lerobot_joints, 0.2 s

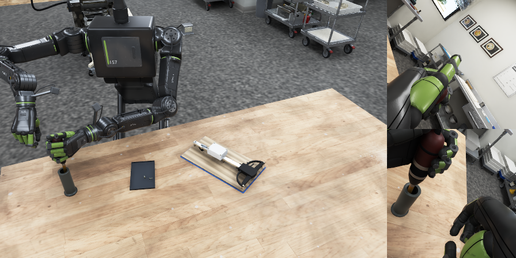R joints 88 59 -85 105 63 -66 47, 543 -261 172, 0 0 -100, 100 7 0, 1, tips 17 35 106, 18 59 108, 6 43 74, -10 41 65, -21 39 59. L joints 46 -3 -49 70 35 -7 89, 601 -202 235, 8 -99 9, -99 -9 -5, 0, tips 66 -96 79, 23 -56 88, 5 -51 86, -12 -51 86, -31 -62 87. Torso joints 360. Base. Camera 1396 275 907, -78 3 -62, 3 100 1
{"right_j1.pos": 87.9, "right_j2.pos": 58.8, "right_j3.pos": -85.3, "right_j4.pos": 105.3, "right_j5.pos": 63.4, "right_j6.pos": -66.4, "right_j7.pos": 47.3, "right_grip.pos": 1, "right_thumb_x.pos": 17.3, "right_thumb_y.pos": 34.9, "right_thumb_z.pos": 106.1, "right_index_x.pos": 18.2, "right_index_y.pos": 59.1, "right_index_z.pos": 107.7, "right_middle_x.pos": 6.1, "right_middle_y.pos": 43.1, "right_middle_z.pos": 73.9, "right_ring_x.pos": -9.9, "right_ring_y.pos": 40.7, "right_ring_z.pos": 65.4, "right_little_x.pos": -21.5, "right_little_y.pos": 39.2, "right_little_z.pos": 59.2, "left_j1.pos": 46.0, "left_j2.pos": -2.7, "left_j3.pos": -48.7, "left_j4.pos": 69.7, "left_j5.pos": 34.6, "left_j6.pos": -7.2, "left_j7.pos": 88.8, "left_grip.pos": 0, "left_thumb_x.pos": 66.1, "left_thumb_y.pos": -95.5, "left_thumb_z.pos": 79.4, "left_index_x.pos": 22.8, "left_index_y.pos": -55.9, "left_index_z.pos": 87.8, "left_middle_x.pos": 4.9, "left_middle_y.pos": -50.7, "left_middle_z.pos": 85.8, "left_ring_x.pos": -11.9, "left_ring_y.pos": -51.5, "left_ring_z.pos": 85.6, "left_little_x.pos": -31.2, "left_little_y.pos": -62.5, "left_little_z.pos": 86.6, "t1.pos": 360.2, "forward.pos": 0.0, "left.pos": 0.0, "turn_left.pos": 0.0}

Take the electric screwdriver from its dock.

{"right_j1.pos": 87.8, "right_j2.pos": 58.8, "right_j3.pos": -85.3, "right_j4.pos": 105.3, "right_j5.pos": 63.4, "right_j6.pos": -66.4, "right_j7.pos": 47.3, "right_grip.pos": 1, "right_thumb_x.pos": 17.7, "right_thumb_y.pos": 35.3, "right_thumb_z.pos": 106.1, "right_index_x.pos": 17.9, "right_index_y.pos": 58.1, "right_index_z.pos": 107.6, "right_middle_x.pos": 6.0, "right_middle_y.pos": 43.2, "right_middle_z.pos": 73.9, "right_ring_x.pos": -9.9, "right_ring_y.pos": 40.7, "right_ring_z.pos": 65.5, "right_little_x.pos": -21.3, "right_little_y.pos": 39.2, "right_little_z.pos": 59.3, "left_j1.pos": 48.8, "left_j2.pos": -2.3, "left_j3.pos": -48.5, "left_j4.pos": 73.0, "left_j5.pos": 25.6, "left_j6.pos": -12.0, "left_j7.pos": 100.1, "left_grip.pos": 0, "left_thumb_x.pos": 64.8, "left_thumb_y.pos": -95.9, "left_thumb_z.pos": 79.8, "left_index_x.pos": 22.6, "left_index_y.pos": -55.3, "left_index_z.pos": 85.6, "left_middle_x.pos": 4.9, "left_middle_y.pos": -49.4, "left_middle_z.pos": 83.2, "left_ring_x.pos": -12.0, "left_ring_y.pos": -50.1, "left_ring_z.pos": 82.9, "left_little_x.pos": -31.2, "left_little_y.pos": -61.5, "left_little_z.pos": 85.6, "t1.pos": 360.4, "forward.pos": 0.0, "left.pos": 0.1, "turn_left.pos": 0.0}
